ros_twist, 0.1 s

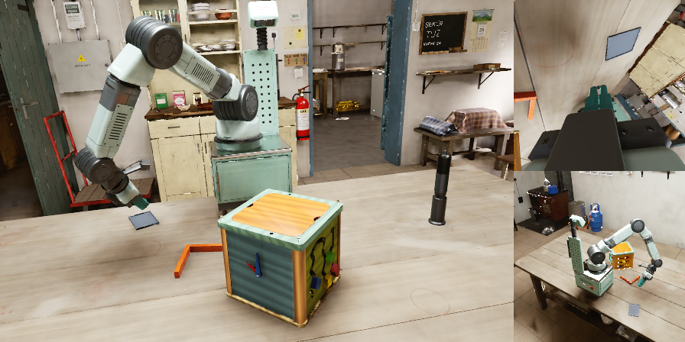R 133 -346 128, -59 29 -76, -76 -51 40, 6. Camera 1130 -139 536, -94 14 -33, 16 98 -6

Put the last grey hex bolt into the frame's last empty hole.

twist: {linear: {x: 0.172, y: 0.111, z: 0.072}, angular: {x: -0.53, y: -0.10, z: 0.01}}
gripper: {position: 0.000}
